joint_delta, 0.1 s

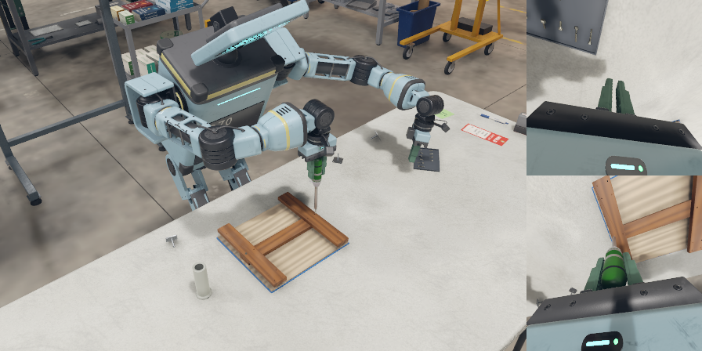R joints 118 2 -88 85 -87 92 -90, 460 67 211, 0 0 -100, -12 -99 0, 31. L joints 80 67 -57 74 90 -87 46, 495 515 76, -3 -21 -98, 69 -71 13, 8. Torso joints 416. Base. Camera 1340 -779 1122, -65 47 -60, 61 79 -4

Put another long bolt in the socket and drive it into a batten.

R501500501500500501500469 L504504491467426519427501
